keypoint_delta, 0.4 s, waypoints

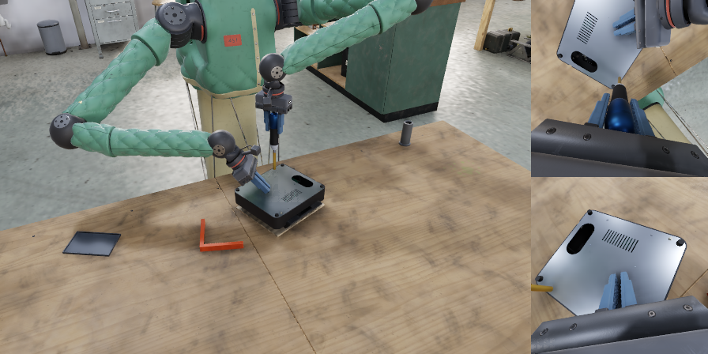R -19 818 1120, 64 76 -8, -13 0 -99, 7. L 13 669 1251, 0 100 1, -89 0 46, 35. Camera 913, -1 57 82, 100 2 0

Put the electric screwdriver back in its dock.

R500502501500501503498501494 L500492500531500484469500516
